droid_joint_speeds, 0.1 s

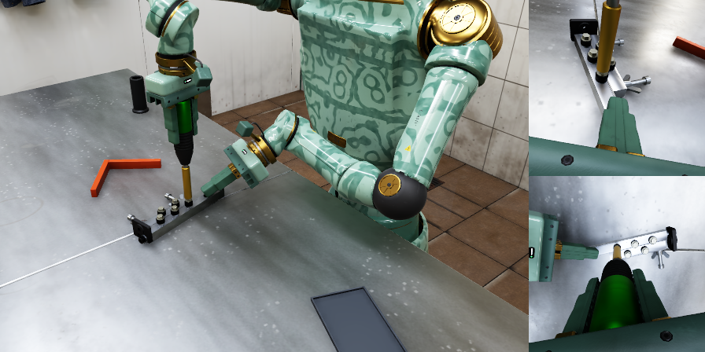R joints 114 12 -98 80 -111 104 110, 541 -25 187, 0 0 -100, 97 25 0, 36. L joints 55 16 -88 112 13 -98 -71, 487 -38 33, 85 -23 -48, -26 -96 0, 0. Torso joints 234. Base. Camera 951 760 613, -52 -68 -51, -79 61 0

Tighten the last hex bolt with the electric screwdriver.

[-0.01, 0.01, 0.00, 0.02, -0.01, -0.01, 0.01, 0.76, 0.00, 0.00, 0.00, 0.00, 0.00, 0.00, 0.00, 1.00, 0.000, 0.000, 0.000, 0.00]
